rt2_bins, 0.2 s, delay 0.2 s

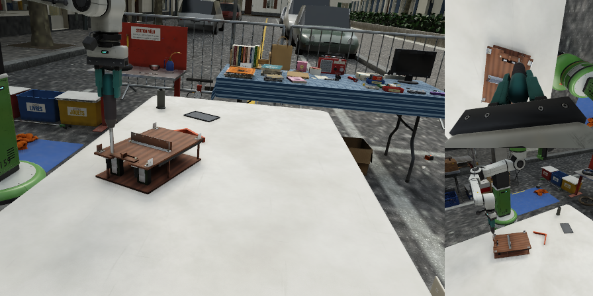R 643 -402 1027, 0 -3 -100, -99 -13 0, 32. Base. Camera 1051 -1332 1266, -9 93 -36, 99 13 7

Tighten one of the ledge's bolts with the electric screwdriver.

0 128 128 128 128 128 128 255 128 128 128
